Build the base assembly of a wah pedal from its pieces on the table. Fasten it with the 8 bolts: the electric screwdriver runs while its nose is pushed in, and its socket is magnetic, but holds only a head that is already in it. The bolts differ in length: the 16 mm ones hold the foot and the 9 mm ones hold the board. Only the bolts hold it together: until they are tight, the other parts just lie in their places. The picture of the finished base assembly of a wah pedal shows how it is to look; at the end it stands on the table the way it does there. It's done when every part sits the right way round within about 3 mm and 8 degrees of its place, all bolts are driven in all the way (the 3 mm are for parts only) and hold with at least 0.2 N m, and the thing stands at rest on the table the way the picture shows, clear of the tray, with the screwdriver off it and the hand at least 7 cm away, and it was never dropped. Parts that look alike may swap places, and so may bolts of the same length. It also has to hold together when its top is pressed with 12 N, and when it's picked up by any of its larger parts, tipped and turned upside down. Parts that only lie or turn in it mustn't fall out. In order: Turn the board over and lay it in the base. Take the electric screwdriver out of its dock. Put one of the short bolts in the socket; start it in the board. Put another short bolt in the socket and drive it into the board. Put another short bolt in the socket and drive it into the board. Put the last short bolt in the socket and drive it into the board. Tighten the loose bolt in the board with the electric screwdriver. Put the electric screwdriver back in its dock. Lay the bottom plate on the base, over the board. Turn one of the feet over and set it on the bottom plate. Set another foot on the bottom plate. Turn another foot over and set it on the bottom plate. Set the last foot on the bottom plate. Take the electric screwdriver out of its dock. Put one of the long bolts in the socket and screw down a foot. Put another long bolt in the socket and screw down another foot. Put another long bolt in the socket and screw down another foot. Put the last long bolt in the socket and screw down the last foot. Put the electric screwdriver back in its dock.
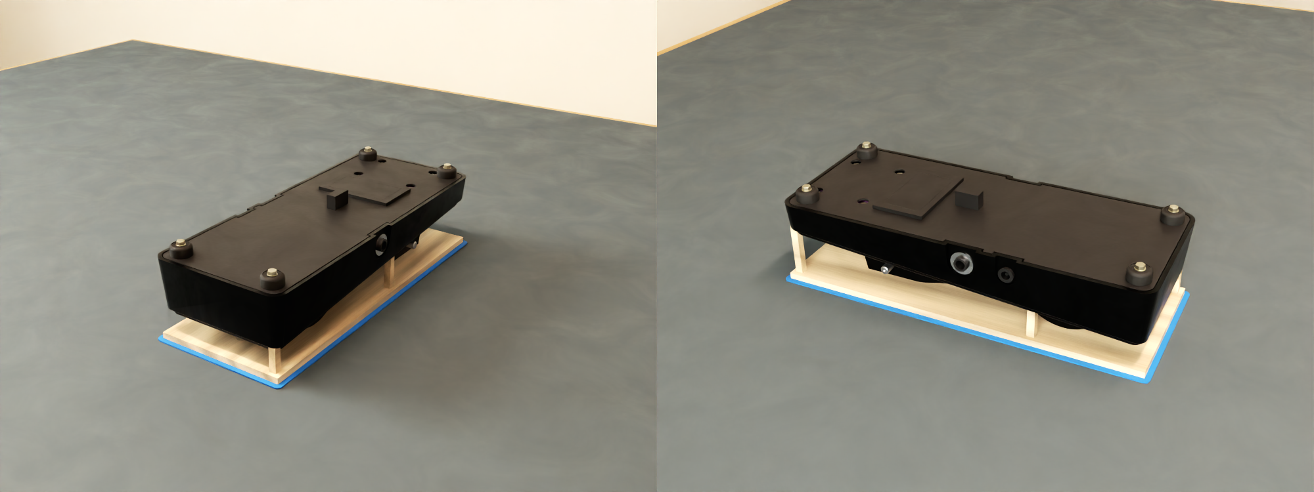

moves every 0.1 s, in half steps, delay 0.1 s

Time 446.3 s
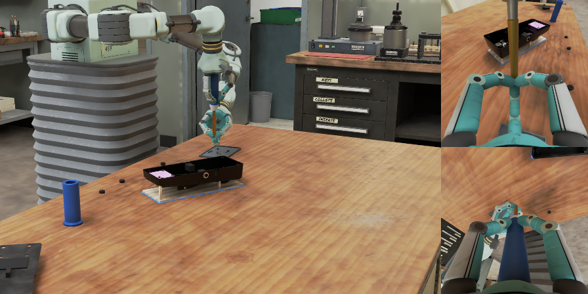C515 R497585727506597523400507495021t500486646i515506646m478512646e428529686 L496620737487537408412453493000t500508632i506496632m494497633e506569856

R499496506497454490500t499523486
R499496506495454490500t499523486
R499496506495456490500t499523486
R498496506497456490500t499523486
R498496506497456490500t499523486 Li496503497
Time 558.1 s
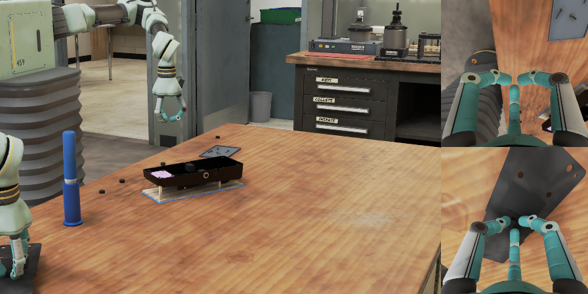C515 R398634532498599511599500516015t500484648i514508647m487507647e345555565 L457612760500600500600500503012t500514633i512493633m488493633e432525820

Rt500499499i495498500m505497500
R500496502i495497500m505497500
Ri495497500m505497500
Ri495497500m505497500
Rt500502499i498499499m502499499
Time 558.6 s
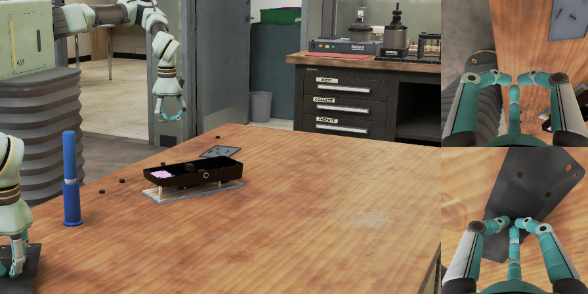C515 R399634532498599511599500516007t500482647i507504647m493504647e345555565 L457612760500600500600500503012t500514633i512493633m488493633e432525820

Rt500510496i490494493m511494493
Rt500517492i481489486m519489485
Rt500520490i477487482m523487481
hold
Rt500519490m523487482
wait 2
R500492502
R500488502
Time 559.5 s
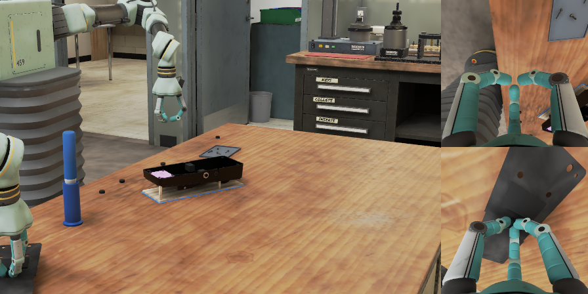C515 R398634532498599511599500516002t500485646i505503646m495503646e345555565 L457612760500600500600500503012t500514633i512493633m488493633e432525820

R500480502
R498472502
R496466502
R496464504
R498468504
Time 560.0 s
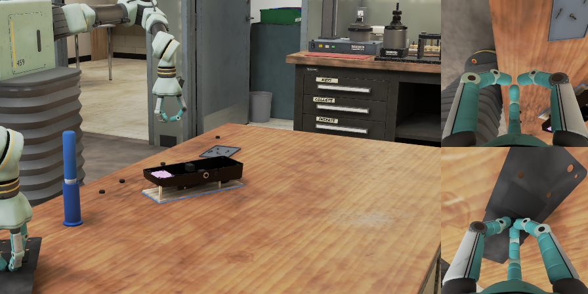C515 R398629532498599511599500516002t500485646i505503646m495503646e343553565 L457612760500600500600500503012t500514633i512493633m488493633e432525820

R500474504
R500482502
hold
hold
hold
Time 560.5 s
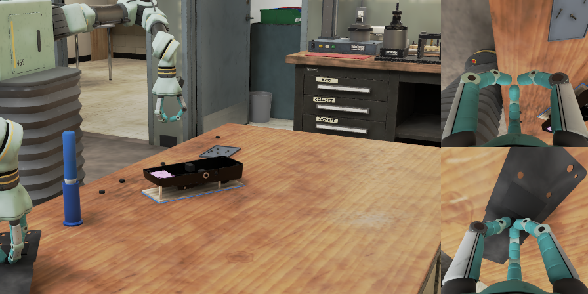C515 R399627532498599511599500516002t500485646i505503646m495503646e343551564 L457612760500600500600500503012t500514633i512493633m488493633e432525820

hold
hold
R498494502
hold
hold
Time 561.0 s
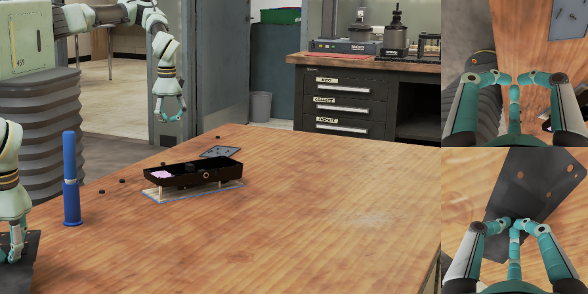C515 R398627532498599512599500516002t500485646i505503646m495503646e343551564 L457612760500600500600500503012t500514633i512493633m488493633e432525820

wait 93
R498492504
R499484506
R501474506
R503460508
R505446510
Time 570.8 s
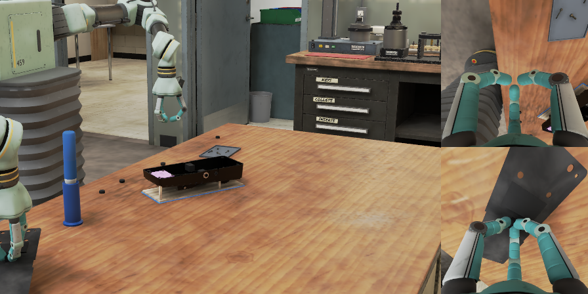C515 R399625532498599512599500516002t500485646i505503646m495503646e342550564 L457612760500600500600500503012t500514633i512493633m488493633e432525820

R505434514
R508430519500498500500
R514434525500494500500
R527446536500488498500
R540460546498482498500
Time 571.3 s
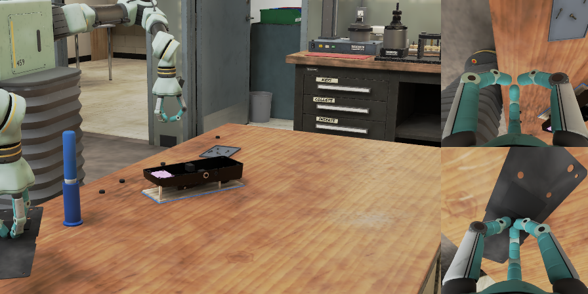C515 R401612536498599511598500518002t500485646i505503646m495503646e341545563 L457612760500600500600500503012t500514633i512493633m488493633e432525820

R553474557498476496500
R565486566498470496500
R570492572498466496500
R572496574498464496500
R572496576498464496500
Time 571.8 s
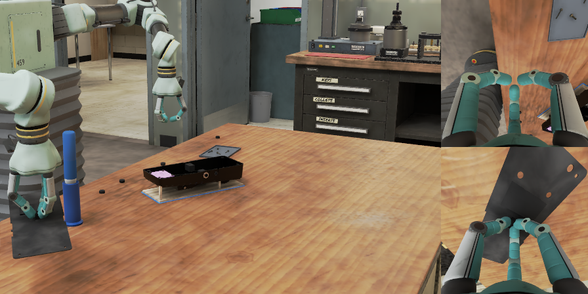C515 R414609548499600510593498537002t500485646i505503646m495503646e348545564 L457612760500600500600500503012t500514633i512493633m488493633e432525820

R570496576498464496500
R570494574498466496500
R570494574498464496500
R570494574498466496500
R568494576496464496500
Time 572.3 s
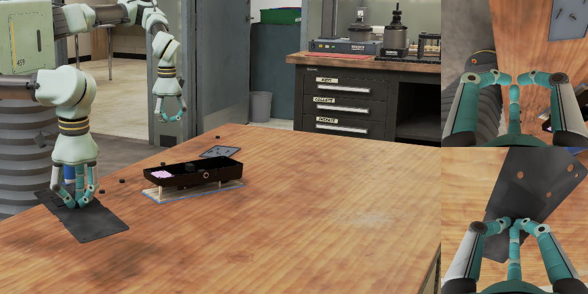C515 R429609564499600508580496560002t500485646i505503646m495503646e361547567 L457612760500600500600500503012t500514633i512493633m488493633e432525820

R566494578496464496500
R561494581496464496500
R555496585498464496500
R547496588498466498500
R540496592498464498500
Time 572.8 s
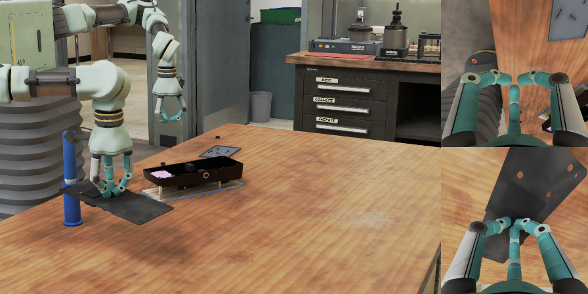C515 R443609581500600506561495579002t500485646i505503646m495503646e374548573 L457612760500600500600500503012t500514633i512493633m488493633e432525820

R536496595498464498500
R532496597498464496500
R532496599498466496500
R532494599498466498500
R532494599498464498500
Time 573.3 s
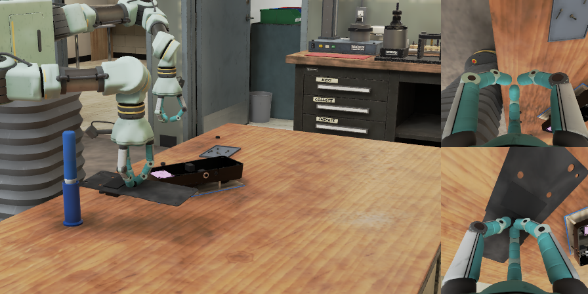C515 R452609601500600505537496593002t500485646i505503646m495503646e385549579 L457612760500600500600500503012t500514633i512493633m488493633e432525820

R530494597496464498500
R530496597496464498500
R530494597498464498500
R532494595498464498500
R532494595498464498500
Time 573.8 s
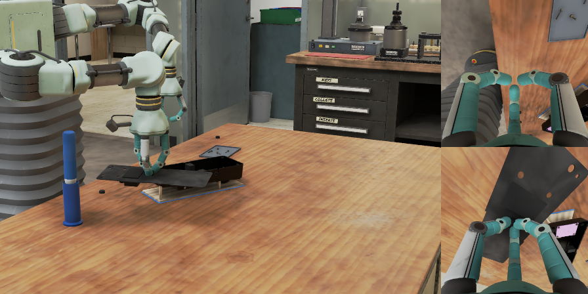C515 R459609622500600503511497599002t500485646i505503646m495503646e397548590 L457612761500600500600500503012t500514633i512493633m488493633e432525820

R532494595498466498500
R532496597498466498500
R532496597498464498500
R532496597496464498500
R532496595496464498500
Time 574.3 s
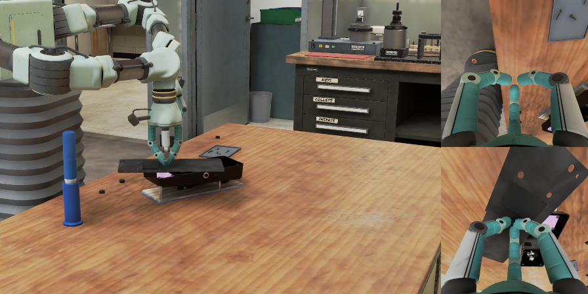C515 R467609643501600501485499599002t500485646i505503646m495503646e409547604 L457612761500600500600500503012t500514633i512493633m488493633e432525820

R532494595496466498500
R532496595498464500500
R530498595498466500500
R531500591498466500500
R527504583498470498500
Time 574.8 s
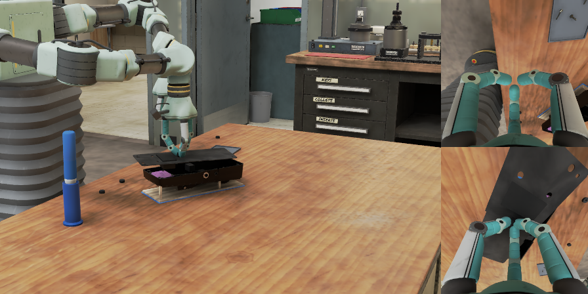C515 R474610664501600499459501591002t500485646i505503646m495503646e419545623 L457612761500600500600500503012t500514633i512493633m488493633e432525820

R524512568498476498500
R518520552498482498500
R509530531
R503534516
R499532506
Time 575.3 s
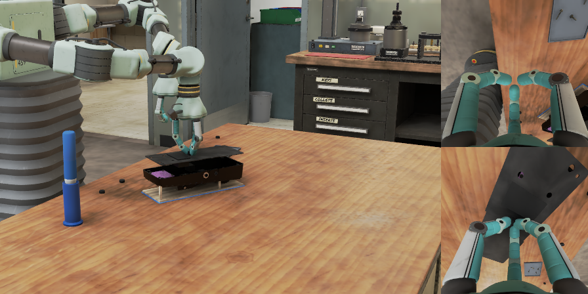C515 R479614676501600498446503584002t500485646i505503646m495503646e422548636 L457612761500600500600500503012t500514633i512493633m488493633e432525820

R498524504
R498514502
R496508500
R496502498
hold
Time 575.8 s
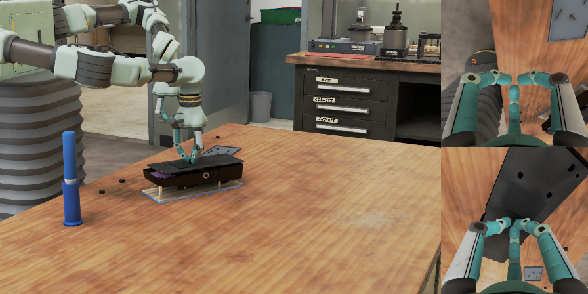C515 R480620677501600498446503584002t500485646i505503646m495503646e421551637 L457612761500600500600500503012t500514633i512493633m488493633e432525820

hold
hold
hold
hold
hold
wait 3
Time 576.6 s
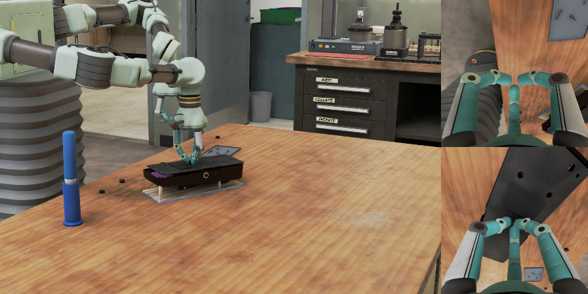C515 R480620677501600498446503584002t500485646i505503646m495503646e421551637 L457612761500600500600500503012t500514633i512493633m488493633e432525820

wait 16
R494496499
R492496497
R490498497502498498500
R490498495
R490500495502500496500
R490498495
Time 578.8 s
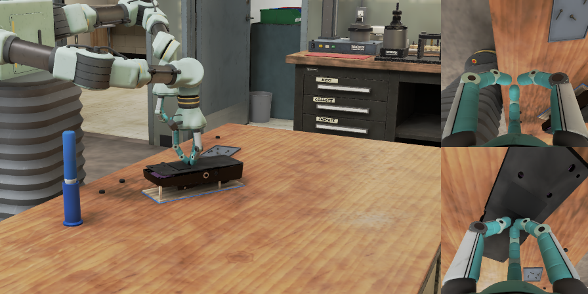C515 R479620677502600499445502584002t500485646i505503646m495503646e421552635 L457612761500600500600500503012t500514633i512493633m488493633e432525820

R492500497
R492498497
R494500498t500516491i481489485m520489485
Rt500514492i483490487m518490487
R498498498t500513493i484491489m516491489
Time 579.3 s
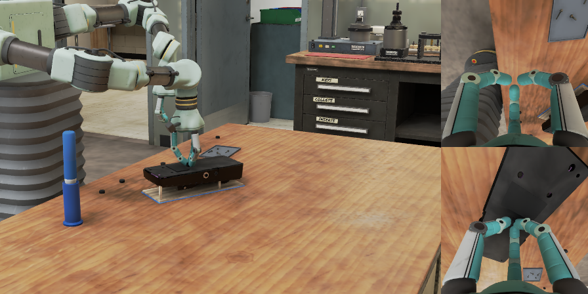C515 R478621676503600499446503584002t500485646i505503646m495503646e420552634 L457612761500600500600500503012t500514633i512493633m488493633e432525820

Rt500512494i485491490
R500496500m515491490
R500496502
R498496502i485492490
R496496504i486492490
